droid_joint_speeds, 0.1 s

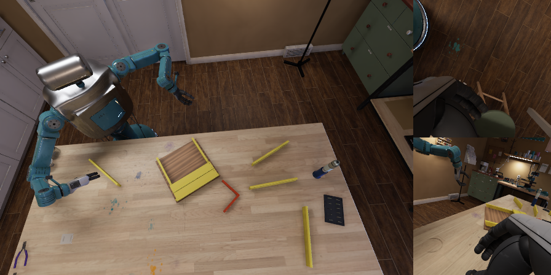R joints 32 57 5 102 111 -96 -24, 423 -320 152, -30 37 -88, 55 82 16, 28, tips 15 26 124, 21 68 126, 4 68 125. L joints 61 79 -48 130 54 -85 -110, 512 417 140, 86 36 -36, 34 12 93, 44, tips 15 -17 125, 21 -76 125, 4 -76 126. Torso joints 189. Base. Camera 1145 -104 1157, -33 32 -89, 78 63 -6

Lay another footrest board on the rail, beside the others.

[-0.05, -0.02, 0.05, 0.33, -0.06, -0.07, -0.42, 0.71, 0.000, 0.000, 0.000, 0.000, 0.000, 0.000, 0.000, 0.000, 0.000, 0.00, 0.00, 0.00, 0.00, 0.00, 0.00, 0.00, 0.54, 0.000, 0.000, 0.000, 0.000, 0.000, 0.000, 0.000, 0.000, 0.000, 0.000, 0.000, 0.000, 0.00]
